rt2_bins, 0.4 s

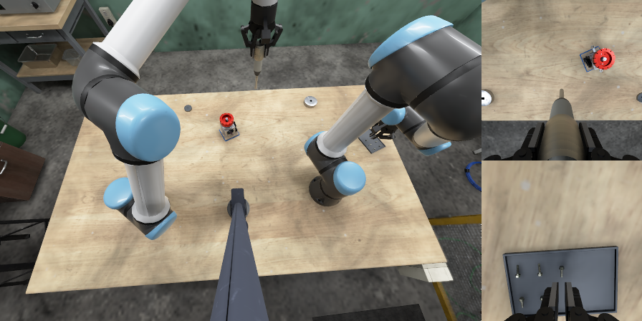R 319 -721 57, 0 1 -100, 95 31 0, 7. L 494 -109 412, 0 0 -100, 0 100 0, 37. Camera -103 -4 839, 38 -2 -92, -6 -100 0

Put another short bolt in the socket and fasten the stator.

0 128 128 124 128 128 128 229 128 128 128 128 128 128 172
